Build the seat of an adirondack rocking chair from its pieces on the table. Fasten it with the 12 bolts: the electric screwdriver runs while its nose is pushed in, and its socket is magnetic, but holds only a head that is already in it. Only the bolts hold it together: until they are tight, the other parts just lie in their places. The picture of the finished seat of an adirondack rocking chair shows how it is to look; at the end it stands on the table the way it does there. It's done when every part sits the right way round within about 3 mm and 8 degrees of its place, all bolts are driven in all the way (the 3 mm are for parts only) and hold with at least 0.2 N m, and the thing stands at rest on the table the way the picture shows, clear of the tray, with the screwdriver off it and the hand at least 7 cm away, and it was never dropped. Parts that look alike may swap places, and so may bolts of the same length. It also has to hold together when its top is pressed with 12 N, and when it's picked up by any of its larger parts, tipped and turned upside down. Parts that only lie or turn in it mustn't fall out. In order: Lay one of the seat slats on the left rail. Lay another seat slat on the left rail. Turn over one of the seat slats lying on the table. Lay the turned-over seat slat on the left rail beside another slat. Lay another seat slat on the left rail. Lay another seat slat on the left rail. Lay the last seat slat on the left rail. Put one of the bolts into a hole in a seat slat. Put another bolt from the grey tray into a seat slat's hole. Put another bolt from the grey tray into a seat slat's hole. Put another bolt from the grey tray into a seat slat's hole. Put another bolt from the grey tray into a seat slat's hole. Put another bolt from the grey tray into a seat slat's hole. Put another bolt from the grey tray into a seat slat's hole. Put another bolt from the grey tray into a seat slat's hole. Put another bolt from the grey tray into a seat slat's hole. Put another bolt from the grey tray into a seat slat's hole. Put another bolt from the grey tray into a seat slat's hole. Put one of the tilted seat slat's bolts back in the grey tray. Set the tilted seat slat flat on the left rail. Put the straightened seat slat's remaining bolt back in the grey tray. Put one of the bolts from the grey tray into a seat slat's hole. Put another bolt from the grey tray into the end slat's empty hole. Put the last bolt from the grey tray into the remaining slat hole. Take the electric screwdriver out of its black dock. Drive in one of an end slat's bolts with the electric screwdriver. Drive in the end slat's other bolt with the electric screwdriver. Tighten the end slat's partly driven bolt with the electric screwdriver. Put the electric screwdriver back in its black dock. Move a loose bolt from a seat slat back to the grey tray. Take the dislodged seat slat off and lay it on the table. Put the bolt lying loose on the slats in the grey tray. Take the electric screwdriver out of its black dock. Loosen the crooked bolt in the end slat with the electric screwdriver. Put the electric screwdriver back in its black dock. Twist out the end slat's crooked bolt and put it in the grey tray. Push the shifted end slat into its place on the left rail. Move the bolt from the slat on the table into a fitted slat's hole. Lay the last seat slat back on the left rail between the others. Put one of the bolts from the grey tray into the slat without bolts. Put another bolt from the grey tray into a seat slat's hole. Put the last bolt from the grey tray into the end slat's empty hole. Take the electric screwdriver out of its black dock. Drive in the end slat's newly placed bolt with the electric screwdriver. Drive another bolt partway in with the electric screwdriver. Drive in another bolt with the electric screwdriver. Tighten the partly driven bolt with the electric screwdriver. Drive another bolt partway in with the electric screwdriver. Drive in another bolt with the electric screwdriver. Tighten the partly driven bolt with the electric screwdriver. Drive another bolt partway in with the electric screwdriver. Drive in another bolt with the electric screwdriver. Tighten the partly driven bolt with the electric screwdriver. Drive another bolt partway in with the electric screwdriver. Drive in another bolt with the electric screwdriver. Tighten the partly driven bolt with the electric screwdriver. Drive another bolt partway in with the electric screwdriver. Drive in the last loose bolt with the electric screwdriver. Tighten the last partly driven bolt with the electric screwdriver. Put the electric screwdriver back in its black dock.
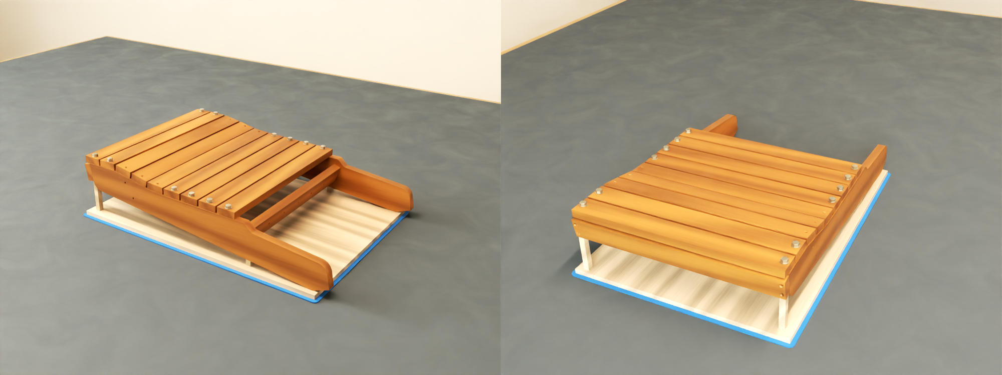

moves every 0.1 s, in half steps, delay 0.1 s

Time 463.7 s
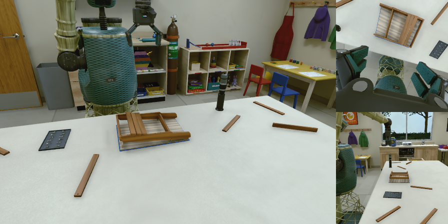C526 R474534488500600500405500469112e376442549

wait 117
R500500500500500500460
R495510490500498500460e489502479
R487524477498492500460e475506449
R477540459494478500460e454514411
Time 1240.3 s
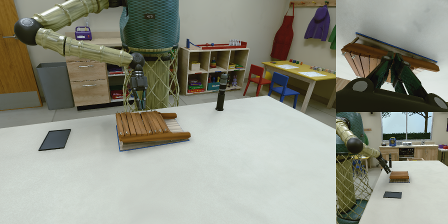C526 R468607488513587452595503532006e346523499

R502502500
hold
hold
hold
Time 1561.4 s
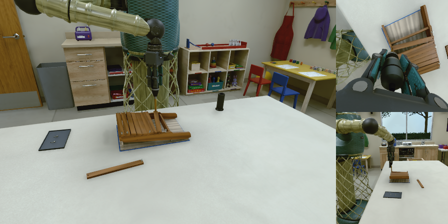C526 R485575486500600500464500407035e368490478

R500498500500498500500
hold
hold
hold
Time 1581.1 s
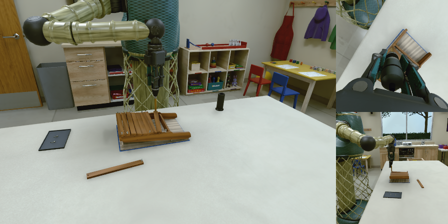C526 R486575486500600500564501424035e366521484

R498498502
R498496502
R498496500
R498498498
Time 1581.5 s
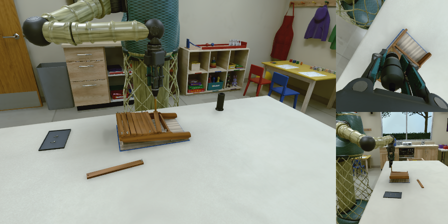C526 R485575486500600500564500424035e365521485

hold
R502498498
hold
R502500502
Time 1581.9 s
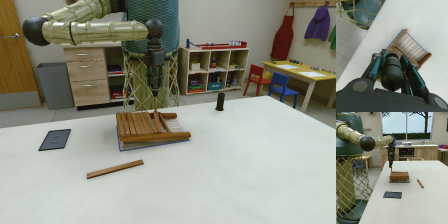C526 R485575486500600501564500423035e365521485

hold
hold
R500500500500482500500
R500500500500460500500
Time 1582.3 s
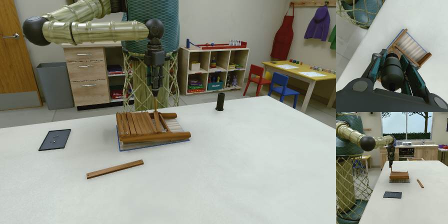C526 R486575486500600500566500425035e365521484

R502500500500434500500e502486496
R502500500500410500500
R502500500500400500500e503474492
R502500500500398500500
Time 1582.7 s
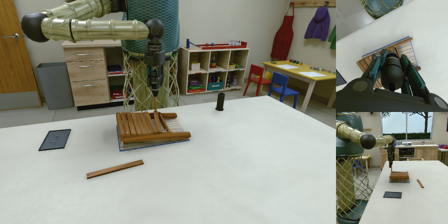C526 R486575486500600500596500470035e365517483

R502500500500398500500e503476492
R500500500500398500500
R500500502500398500500e504476494
R500500502500398500500
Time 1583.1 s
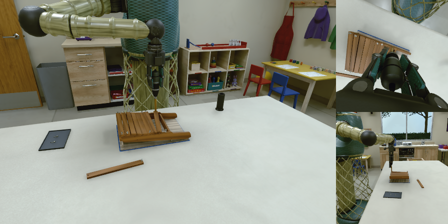C526 R486575486500600501590499545035e366511482

R500500502500398502500e506476494
R502500500500398502500
R500500502500398502500e506478494
R500500502500398500500
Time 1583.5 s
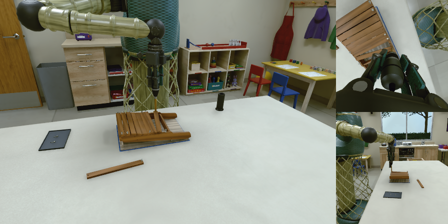C526 R486575486500600500543500590035e366506480

R500500502500398500500e506478494
R500500500500396502500
R500500502500398502500e506478496
R500498502500398500500
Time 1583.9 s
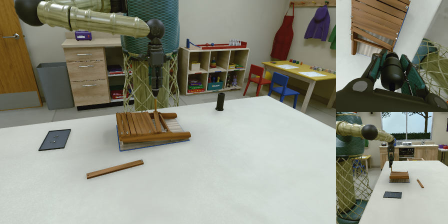C526 R486575486500600500459500591035e367501479

R498500502498398500500e504478496
R500500500500398500500
R500498500500398502500e506482496
R500498500500398502500
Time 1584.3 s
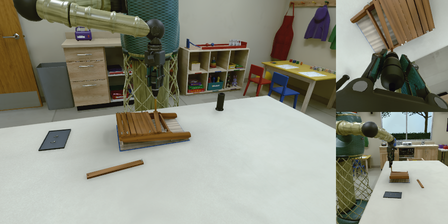C526 R486575486500600500411500546035e367496479

R500498500498396500500e504480498
R500500500500398500500
R498500500500398500500e504480498
R500500500500398500500
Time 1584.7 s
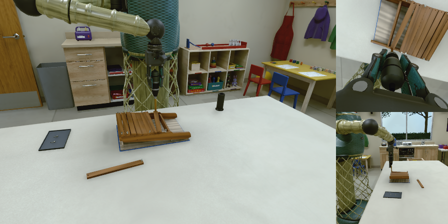C526 R486575486500600500407500462035e368492478

R500498500500398500500e504484498
R500498500500410500500
R498498500500430500500
R500498500500458500500
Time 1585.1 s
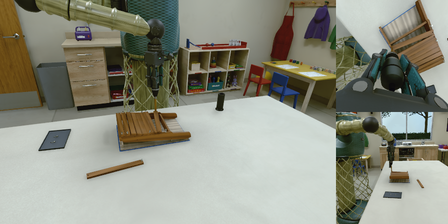C526 R485575486500600500454500411035e369488478

R500498500500482500500
hold
hold
hold
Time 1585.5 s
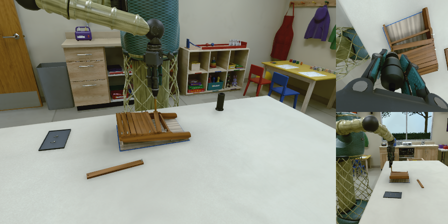C526 R485575486500600500466500406035e369486478

hold
hold
hold
hold
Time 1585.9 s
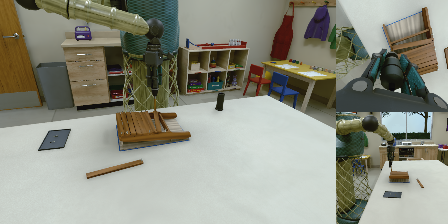C526 R485575486500600500466500406035e369487478

hold
hold
hold
hold
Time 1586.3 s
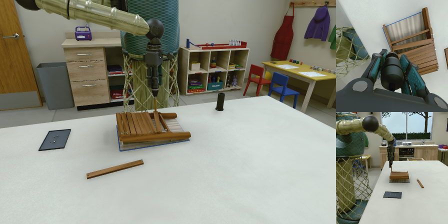C526 R485575486500600500466500406035e369487478

hold
hold
hold
hold
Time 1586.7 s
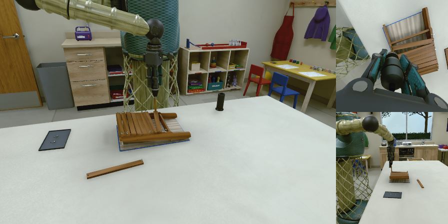C526 R485575486500600500466500406035e369487478

hold
hold
hold
hold
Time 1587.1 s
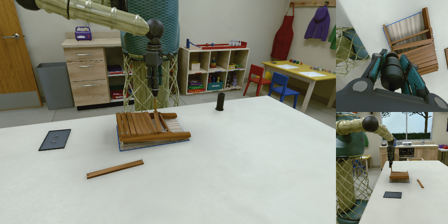C526 R485575486500600500466500406035e369487478

hold
hold
hold
hold
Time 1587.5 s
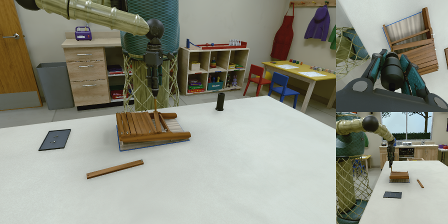C526 R485575486500600500466500406035e369487478

hold
hold
hold
hold
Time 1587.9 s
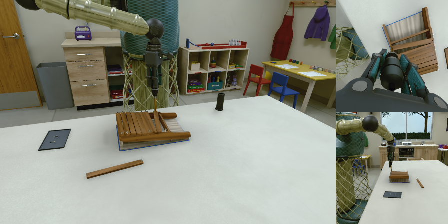C526 R485575486500600500466500406035e369487478

hold
hold
hold
hold
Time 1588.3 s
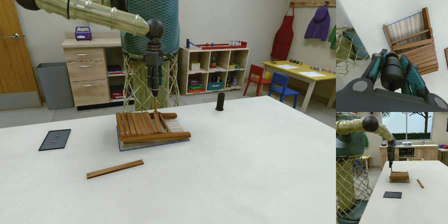C526 R485575486500600500466500406035e369487478

hold
hold
hold
hold
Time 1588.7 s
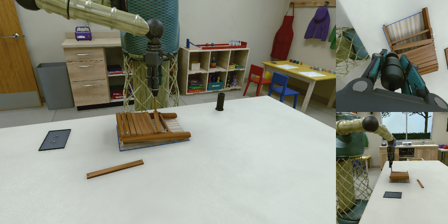C526 R485575486500600500466500406035e369487478

hold
hold
hold
hold
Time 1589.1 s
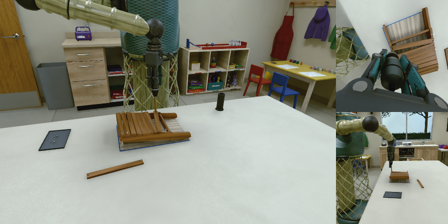C526 R485575486500600500466500406035e369487478

hold
hold
R500496500500504500500
R500494500500506500500
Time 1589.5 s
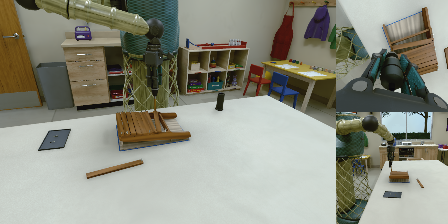C526 R485575486500600500466500406035e369487478

R500490502
R502486502
hold
hold
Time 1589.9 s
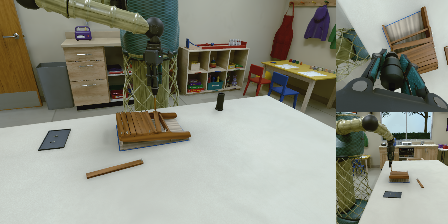C526 R485573486501600500463500407035e369486478

hold
hold
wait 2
R500496498
R503488488500504500500
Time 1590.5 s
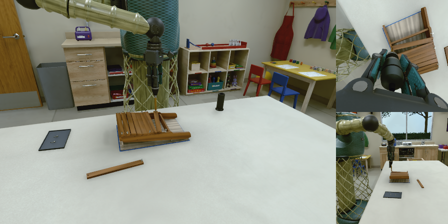C526 R485574486500600500463500407035e369486478

R508482473500510500500
R515484459500522500500
R519492449498532500500e516502495
R518496443498536500500
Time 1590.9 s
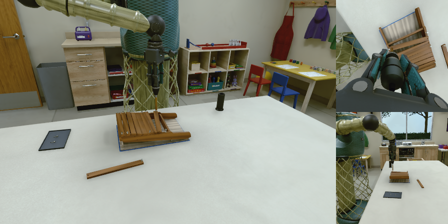C526 R487571481500600500456501410035e370484477

R518498441500536500500
R518494441500536500500
R518498443498536500500
R518498443498536500500e520508493
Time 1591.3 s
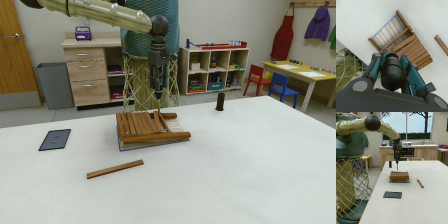C526 R490571470500600501436501423035e374485476

R516498441500536500500
R516498443498536500500
R517498445498538500500
R519496445498536500500
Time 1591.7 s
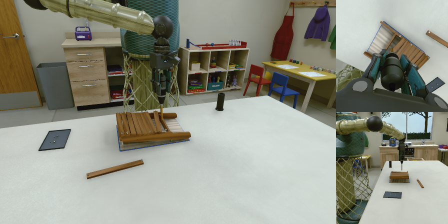C526 R494571455500600500415500447035e379486474

R519498445500534500500
R515506451498526500500e524514495
R512510463498516500500
R507508482
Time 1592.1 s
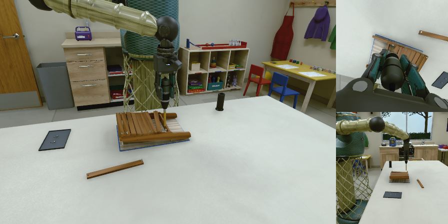C526 R498572443500600500405500469035e385487473

R504498494
hold
hold
hold
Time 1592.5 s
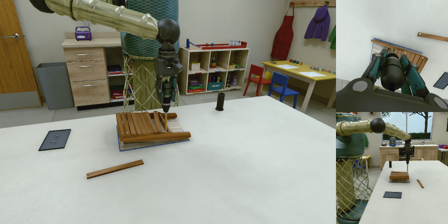C526 R499573441500600500404500472035e386489472

hold
hold
hold
hold
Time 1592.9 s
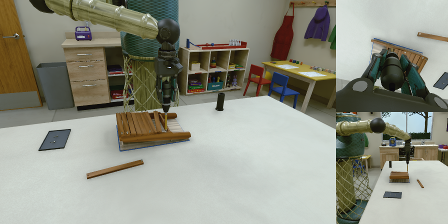C526 R499573441500600500404500471035e386489472

hold
hold
hold
hold
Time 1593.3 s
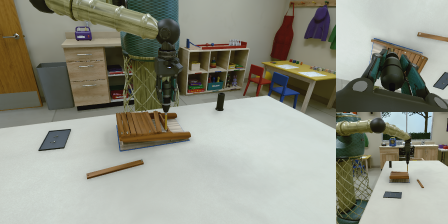C526 R499573441500600500404500471035e386489472

hold
hold
hold
hold
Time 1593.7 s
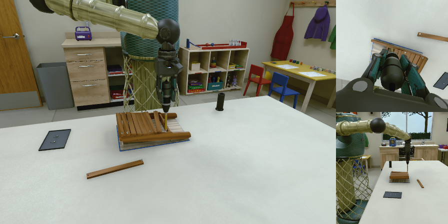C526 R499573441500600500404500471035e386489472

R500498500500508500500
R502498500500528500500
R502500500500554500500
R502500502500580500500
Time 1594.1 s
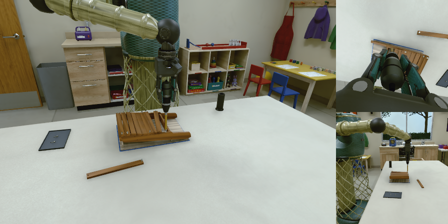C526 R499573441500600500402500481035e386489472

R502500502500596500500e498506500
R502500500498602500500
R500500500498604500500
R500500500500606500500
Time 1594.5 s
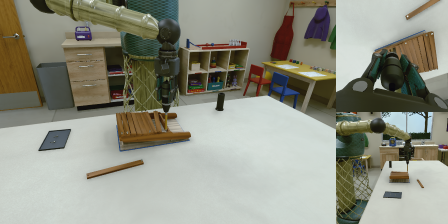C526 R499573441500600500411500546035e386489472

R502500498500604500500e500504500
R502500498498602500500
R500500500498604500500
R500498500498606500500e500502500
